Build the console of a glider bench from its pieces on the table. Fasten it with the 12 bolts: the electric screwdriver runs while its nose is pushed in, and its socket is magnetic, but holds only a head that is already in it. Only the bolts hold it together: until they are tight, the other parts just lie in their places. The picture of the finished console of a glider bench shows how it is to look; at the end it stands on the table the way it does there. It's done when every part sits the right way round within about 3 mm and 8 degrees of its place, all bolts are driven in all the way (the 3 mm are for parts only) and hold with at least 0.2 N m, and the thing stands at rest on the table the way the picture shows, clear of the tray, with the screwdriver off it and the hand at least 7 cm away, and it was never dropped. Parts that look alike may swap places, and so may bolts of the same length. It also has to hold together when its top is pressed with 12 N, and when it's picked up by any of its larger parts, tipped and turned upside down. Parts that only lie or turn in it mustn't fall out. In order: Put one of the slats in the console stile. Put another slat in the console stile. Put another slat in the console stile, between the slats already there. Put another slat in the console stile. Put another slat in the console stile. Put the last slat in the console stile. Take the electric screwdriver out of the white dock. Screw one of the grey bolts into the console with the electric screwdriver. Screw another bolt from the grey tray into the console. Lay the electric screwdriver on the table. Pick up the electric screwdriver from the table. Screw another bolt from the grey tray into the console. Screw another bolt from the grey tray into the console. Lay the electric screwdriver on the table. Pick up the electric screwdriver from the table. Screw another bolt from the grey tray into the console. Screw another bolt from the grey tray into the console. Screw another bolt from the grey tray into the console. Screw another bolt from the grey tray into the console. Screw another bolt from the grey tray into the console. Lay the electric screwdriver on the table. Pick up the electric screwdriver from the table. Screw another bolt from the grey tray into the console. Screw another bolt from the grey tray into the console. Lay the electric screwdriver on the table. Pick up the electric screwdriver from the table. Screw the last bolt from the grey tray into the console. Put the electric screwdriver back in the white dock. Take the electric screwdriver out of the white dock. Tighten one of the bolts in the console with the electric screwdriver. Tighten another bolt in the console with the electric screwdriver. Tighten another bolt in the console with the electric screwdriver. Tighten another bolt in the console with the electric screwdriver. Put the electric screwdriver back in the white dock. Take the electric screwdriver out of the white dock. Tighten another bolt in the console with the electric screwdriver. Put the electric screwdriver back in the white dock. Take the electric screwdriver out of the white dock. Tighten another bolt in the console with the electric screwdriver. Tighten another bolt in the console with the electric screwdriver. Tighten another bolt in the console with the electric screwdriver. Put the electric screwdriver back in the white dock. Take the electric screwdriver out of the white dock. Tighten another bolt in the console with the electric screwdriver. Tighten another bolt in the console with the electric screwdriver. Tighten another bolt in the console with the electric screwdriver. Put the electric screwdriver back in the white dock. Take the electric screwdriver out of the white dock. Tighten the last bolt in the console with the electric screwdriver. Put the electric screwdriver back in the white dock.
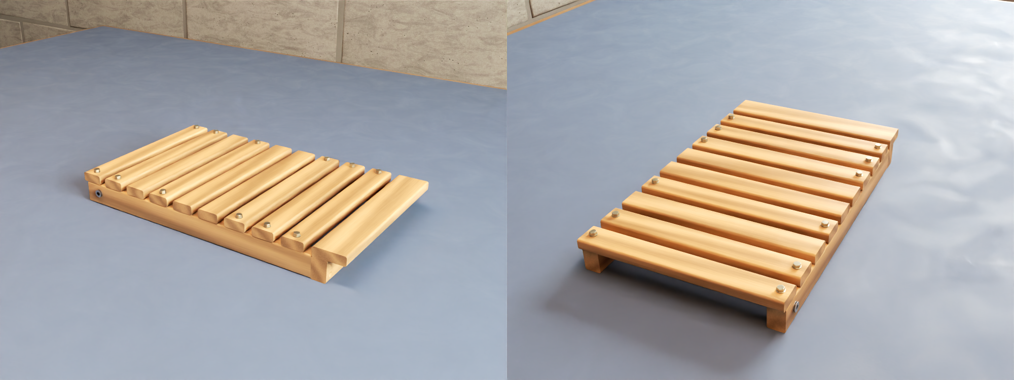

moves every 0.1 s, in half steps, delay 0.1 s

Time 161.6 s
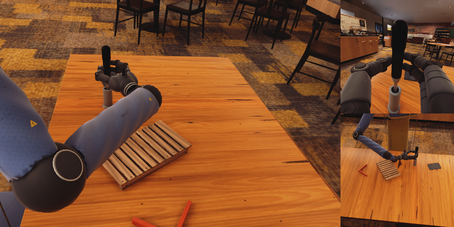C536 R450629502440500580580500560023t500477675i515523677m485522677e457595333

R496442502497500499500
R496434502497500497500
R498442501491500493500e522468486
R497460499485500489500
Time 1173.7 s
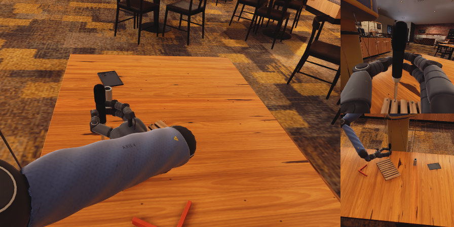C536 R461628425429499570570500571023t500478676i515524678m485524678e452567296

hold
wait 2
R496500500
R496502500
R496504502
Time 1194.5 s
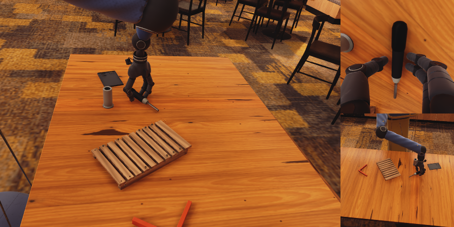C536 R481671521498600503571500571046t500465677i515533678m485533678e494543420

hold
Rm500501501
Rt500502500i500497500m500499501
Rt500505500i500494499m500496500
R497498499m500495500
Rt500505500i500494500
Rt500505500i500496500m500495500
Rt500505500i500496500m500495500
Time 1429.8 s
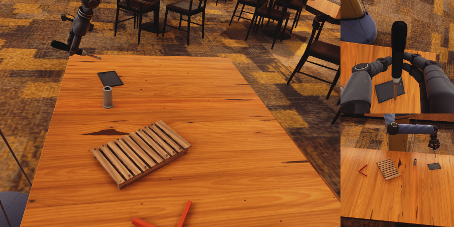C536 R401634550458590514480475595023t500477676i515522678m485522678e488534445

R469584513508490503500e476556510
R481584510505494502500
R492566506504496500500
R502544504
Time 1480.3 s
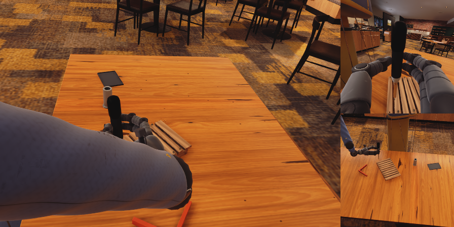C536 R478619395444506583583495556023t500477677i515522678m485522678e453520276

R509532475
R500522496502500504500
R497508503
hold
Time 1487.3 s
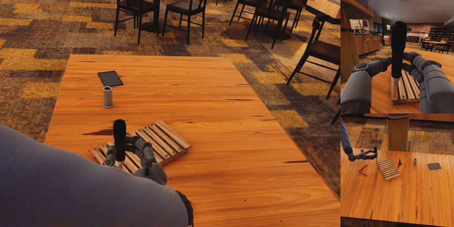C536 R481632390445501583583499555023t500477676i515522678m485522678e456530281

hold
hold
hold
hold
R498500501
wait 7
R499498503
R503498503
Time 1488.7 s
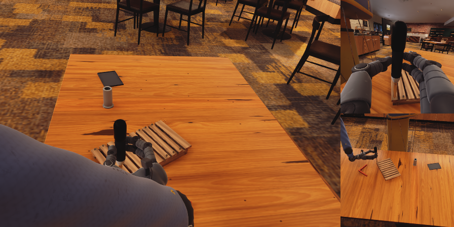C536 R481632390445500583583500555023t500477676i515522678m485522678e456530281

R505498502
R501496502
R492496497
R483496492
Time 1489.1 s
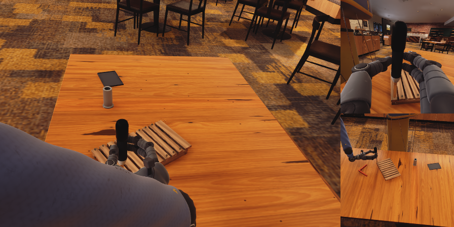C536 R482632390445501583583500555023t500477676i515522678m485522678e457530281

R485496491i500482494
R492496497
R501496506
R508496514
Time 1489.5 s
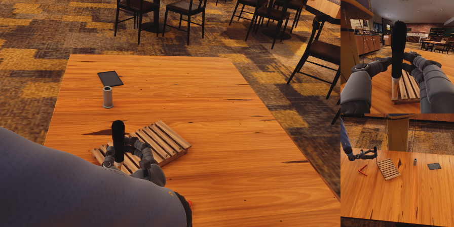C536 R480632389445501583583499555023t500477676i515522678m485522678e456529281

R509496511i500481493
hold
R492496497
R483496490
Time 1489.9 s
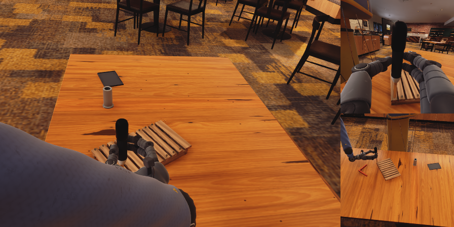C536 R481632390445501583583500555023t500477676i515522678m485522678e456530281

R483496492
hold
R502498506
R510498513
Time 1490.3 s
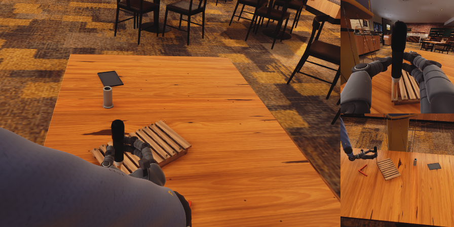C536 R480632389445501583583499555023t500477676i515522678m485522678e456530281

R507496512
hold
R492498497
R485496491
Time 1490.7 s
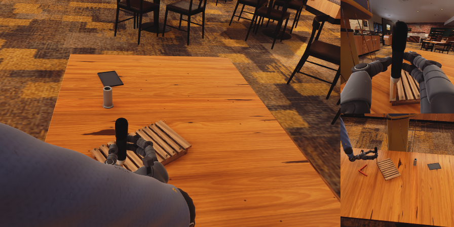C536 R481632391445501583583500555023t500477676i515522678m485522678e456530281

R485496491
hold
R499496503
R504496505
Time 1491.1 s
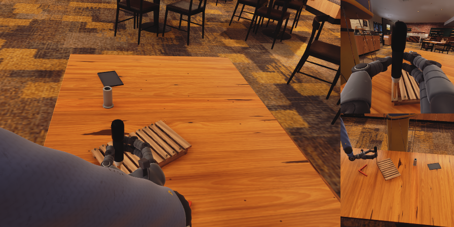C536 R480632389445501583583499555023t500477676i515522678m485522678e456529280

R504496505
hold
R498496501
hold
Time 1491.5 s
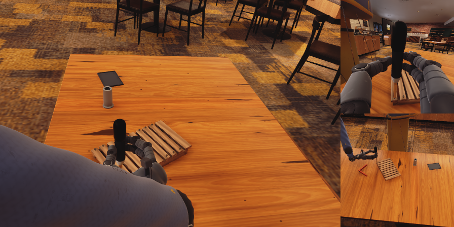C536 R481632390445501583583500555023t500477676i515522678m485522678e456530281

Re481554502
hold
R495496498
R495500498
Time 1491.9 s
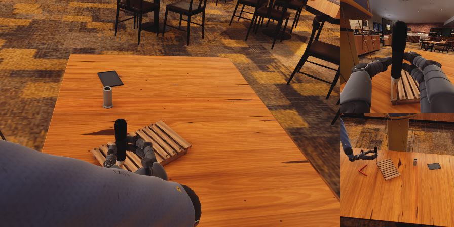C536 R481632390445501584584500555023t500477676i515522678m485522678e454535280

R496504502500500500500t500523491
R496506502
R496508502
hold
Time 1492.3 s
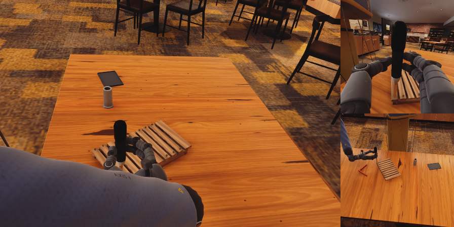C536 R481633390445500584584499555023t500477676i515522678m485522678e453537281

hold
hold
R496502500
hold
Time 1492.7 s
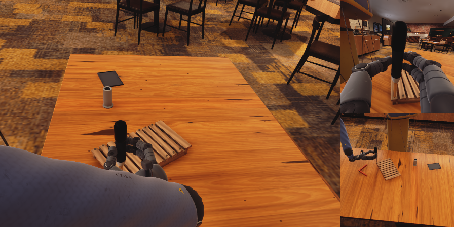C536 R481633390445500584584500555023t500477676i515522678m485522678e454537281

hold
hold
hold
hold
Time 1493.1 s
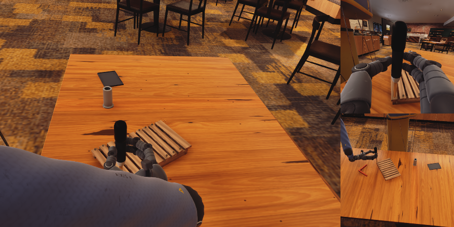C536 R481633390445500583583500555023t500477676i515522678m485522678e454537281

hold
hold
hold
hold
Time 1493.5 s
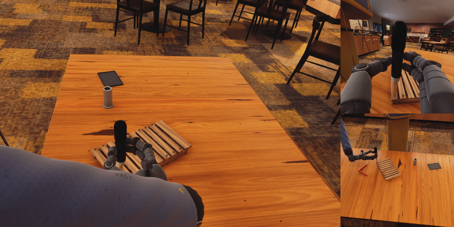C536 R481633390445500583583500555023t500477676i515522678m485522678e454537281

hold
hold
hold
hold
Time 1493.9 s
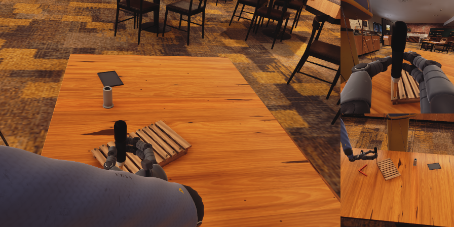C536 R481633390445500583583500555023t500477676i515522678m485522678e454537281

hold
R496500500
R496498500
R496496500
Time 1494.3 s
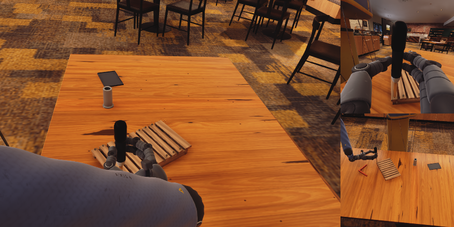C536 R481633390445500583583500555023t500477676i515522678m485522678e454537281

R496496500
R496496502
R494494502
hold
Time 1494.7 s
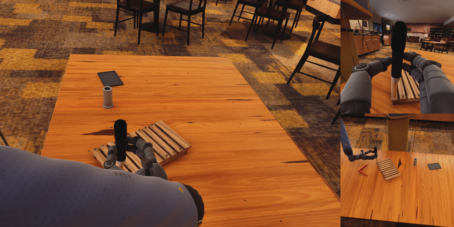C536 R481632390445500584584500555023t500477676i515522678m485522678e453537280

hold
hold
hold
hold
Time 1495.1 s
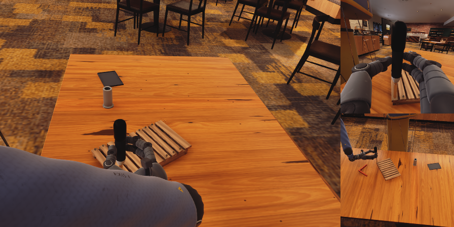C536 R481632390445501584584500555023t500477676i515522678m485522678e453537280

hold
R498496501
R503496503
R506496504
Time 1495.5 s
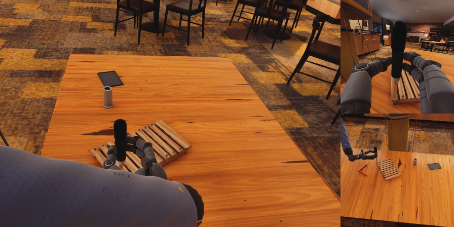C536 R481632390445501584584500555023t500477677i515522678m485522678e453537280

R503496503
R498496501
R487496495
R480496489
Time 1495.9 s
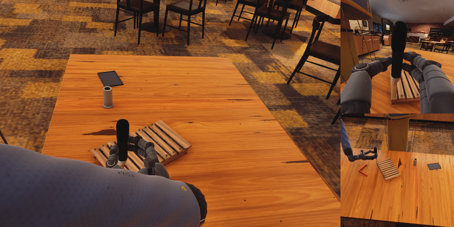C536 R482632390445501583583500555023t500477677i515522678m485522678e453537280

R485496491
R494496501
R505496511
R512496517
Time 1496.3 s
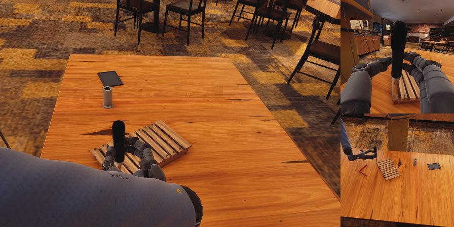C536 R480632389445501584584500555023t500477677i515522678m485522678e452536280

R507496512
R497496503
R486496493
R479496487
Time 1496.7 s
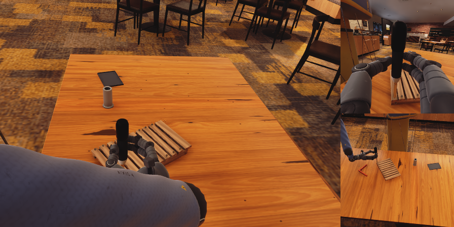C536 R482632390445501583583500555023t500477677i515522678m485522678e454537281

R483496492
R494496501
R507496510
R512496517
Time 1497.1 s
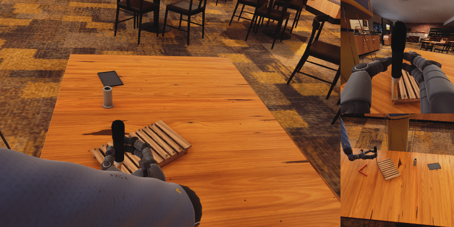C536 R481632390445501584584500555023t500477677i515522678m485522678e453537280

R505496513
R497496503i500480493m500482493
R486496493
R480496489
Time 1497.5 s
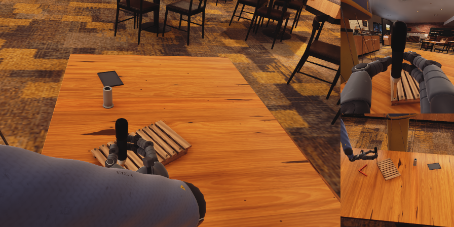C536 R481632390445501583583500555023t500477677i515521678m485522678e453537280

R485496491i500481493
R494496501
R505496511
R511496515
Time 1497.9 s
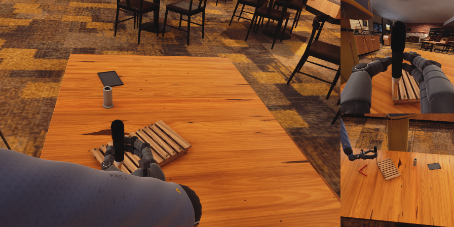C536 R480632390445501584584499555023t500477677i515522678m485522678e453537280

R507496510
R497496503
R487496495
R480496489
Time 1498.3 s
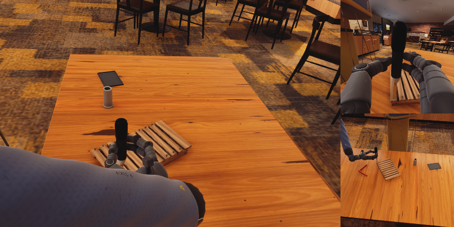C536 R481632391445501583583500555023t500477677i515522678m485522678e453537280

hold
R493496499
R502496504
R506496504
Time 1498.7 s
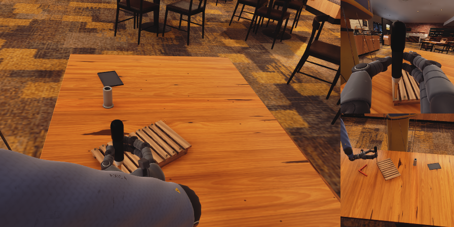C536 R480632390445501584584499555023t500477677i515522678m485522678e452537280

R503496503
hold
hold
hold
Re491564519
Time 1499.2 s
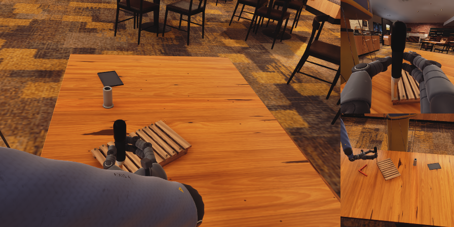C536 R481632390445501584584500555023t500477677i515522678m485522678e453537280

hold
R493500499
R494506501
R494506502
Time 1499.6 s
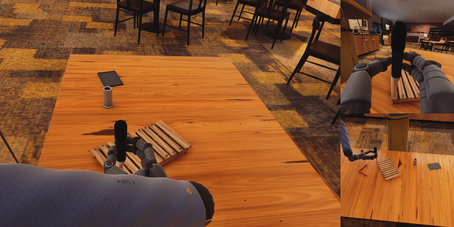C536 R481633390445501584584500555023t500477677i515522678m485522678e451545282

hold
R494502502
hold
hold
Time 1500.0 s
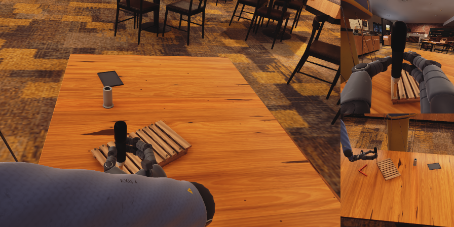C536 R481633390445500584584500555023t500477677i515522678m485522678e451546283

hold
hold
hold
hold
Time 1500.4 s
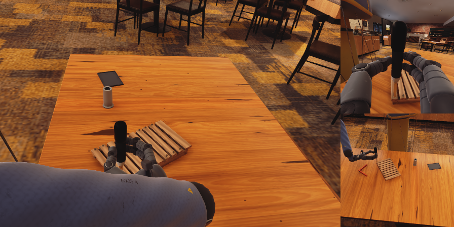C536 R481633390445500584584500555023t500477677i515522678m485522678e451546283

hold
hold
hold
hold
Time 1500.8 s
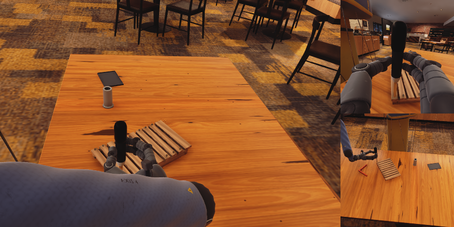C536 R481633390445500584584500555023t500477677i515522678m485522678e451546283

hold
hold
hold
hold
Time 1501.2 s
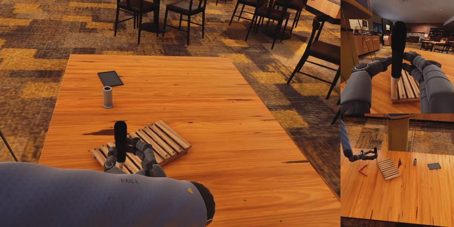C536 R481633390445500584584500555023t500477677i515522678m485522678e451546283

hold
hold
R493498503497500497500
R489494509491500495500
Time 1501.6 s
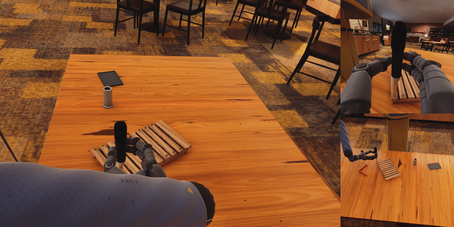C536 R481633390445501583583500555023t500477677i515522678m485522678e451545282

R485492515488500492500
R484492518485500489500
R484494520484500487500
R484494520485502489500
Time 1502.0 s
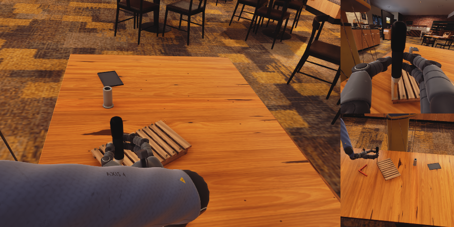C536 R478633394445514582583499556023t500477677i515522678m485522678e447542278

R484496520483502490500
R484496520483500490500
R484496520485500489500
R483498520484502487500
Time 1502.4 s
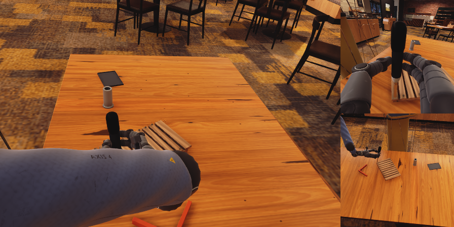C536 R476633398446526580583500556023t500477677i515522678m485522678e445538275

R482498519484502487500
R484498520485500489500
R486492519485500491500
R487486516485500491500
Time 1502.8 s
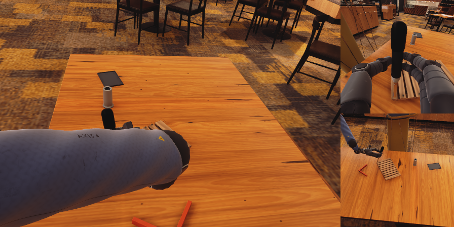C536 R473634402450541576583500555023t500476677i515522678m485522678e445533273

R489484511488500492500
hold
hold
hold
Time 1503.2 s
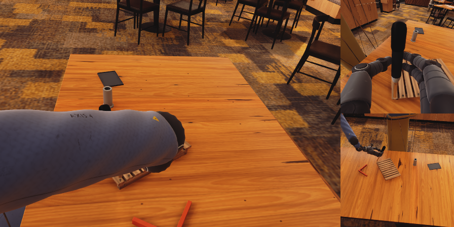C536 R472632404451547574583500555023t500476677i515522678m485522678e445530272

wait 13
Ri500480492
hold
hold
hold
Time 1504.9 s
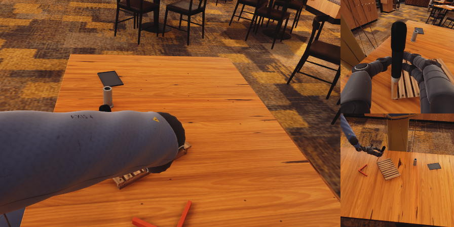C536 R472632404451547574583500555023t500476677i515522678m485522678e445530272

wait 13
R497482503
R497462508
R493454529503500501500
R484458559509498505500
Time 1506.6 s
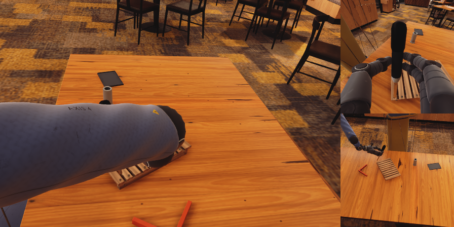C536 R471626407451546574583500555023t500476677i515522678m485522678e445528272

R481468582509498507500
R480476591509498507500
R480472591511498506500
R480458587512498508500
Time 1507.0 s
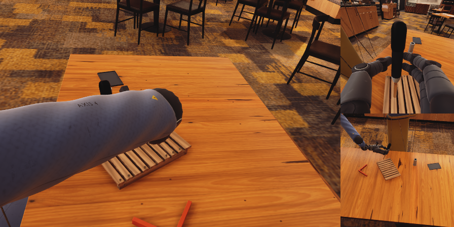C536 R468622423448539576583500556023t500476677i515522678m485522678e447538276

R478456586510498509500
R477462588509500507500
R477474590511500506500
R480486591511498506500
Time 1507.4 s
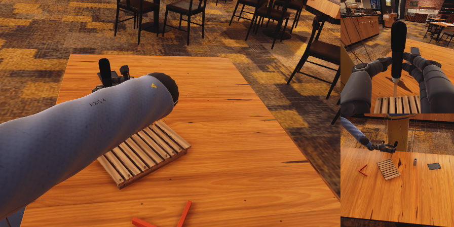C536 R463613445445529578582500558023t500476677i515522678m485522678e450556287

R478492592512498508500e514570557
R477494590512500508500
R477494588509500507500
R477494590509500507500
